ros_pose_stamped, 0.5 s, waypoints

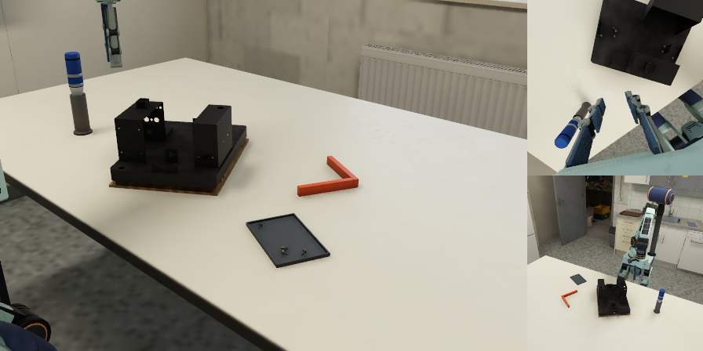R 477 151 232, 0 1 -100, -43 -90 -1, 47. Base. Camera -203 -953 514, 66 62 -42, 69 -73 0
pose: {position: {x: 0.4765, y: 0.1506, z: 0.2319}, orientation: {x: -0.975, y: 0.222, z: -0.001, w: 0.005}}
gripper: {position: 0.0470}
base: {forward: 0.0000, left: 0.0000, turn_left: 0.000}

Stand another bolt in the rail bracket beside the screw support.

pose: {position: {x: 0.4719, y: 0.0372, z: 0.2127}, orientation: {x: -0.908, y: 0.419, z: -0.001, w: 0.002}}
gripper: {position: 0.0420}
base: {forward: 0.0000, left: -0.0002, turn_left: 0.000}
